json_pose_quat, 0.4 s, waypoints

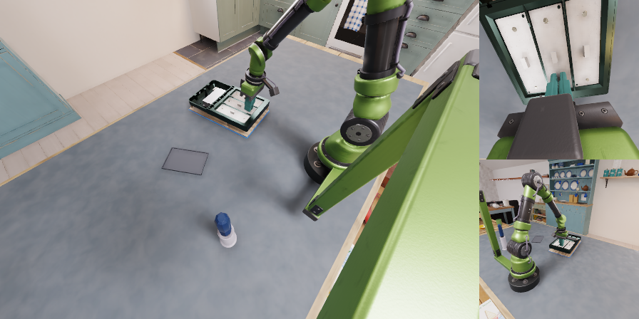R 373 4 66, 13 2 -99, 15 -99 0, 6. Camera 27 448 533, 36 -41 -84, -75 -67 0
{"arm": {"position": [0.373, 0.004, 0.066], "rotation": [0.006, -0.995, -0.074, -0.064], "gripper": 0.006}}

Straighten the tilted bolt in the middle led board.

{"arm": {"position": [0.370, 0.005, 0.068], "rotation": [0.013, -0.989, -0.073, -0.130], "gripper": 0.000}}
